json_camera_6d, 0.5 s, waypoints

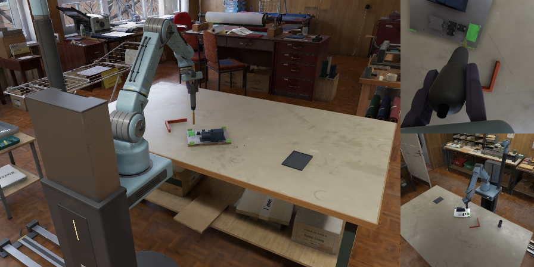R -51 -218 1637, 16 96 23, -83 26 -50, 34. Base. Camera 1543, -2 -90 -44
{"arm": {"position": [-0.051, -0.218, 1.637], "rotation": [0.539, 0.114, -0.834, -0.828, 0.255, -0.500], "gripper": 0.034}, "base": [0.000, 0.000, 0.000]}

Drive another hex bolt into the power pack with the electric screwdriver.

{"arm": {"position": [-0.054, -0.209, 1.630], "rotation": [0.616, 0.087, -0.783, -0.768, 0.287, -0.572], "gripper": 0.020}, "base": [0.000, 0.000, 0.000]}
